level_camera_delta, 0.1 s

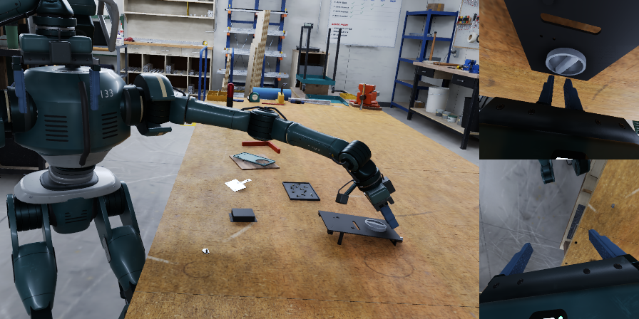R -316 159 777, 0 100 0, 86 0 52, 110. L 424 462 1024, 58 82 1, -1 0 100, 20. Base. Camera 511, 2 30 95, 100 -6 0

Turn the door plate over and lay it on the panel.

L499505501 B500500500
